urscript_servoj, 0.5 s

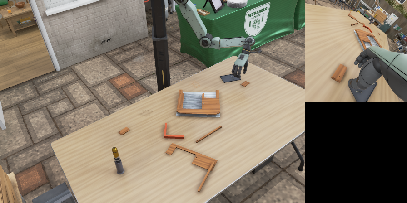R joints 21 23 78 -35 -112 110, 511 -293 81, 6 -4 -100, -76 -64 -2, 58, tips 19 18 149, 27 94 150, 5 95 150, -16 95 146. Torso joints 695. Base. Camera -93 -2105 1331, -6 78 -63, 100 0 -10
servoj([0.3650, 0.3940, 1.3533, -0.6182, -1.9542, 1.9241])
rq_move(127)
set_thumb([0.019, 0.018, 0.149])
set_index([0.027, 0.094, 0.150])
set_middle([0.005, 0.095, 0.150])
set_ring([-0.016, 0.095, 0.146])
set_torso([0.695])
set_base([0.000, 0.000, 0.0000])

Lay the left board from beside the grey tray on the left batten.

servoj([0.3946, 0.4970, 1.1236, -0.6044, -1.8739, 1.9459])
rq_move(128)
set_thumb([0.020, 0.018, 0.149])
set_middle([0.005, 0.094, 0.150])
set_ring([-0.016, 0.096, 0.146])
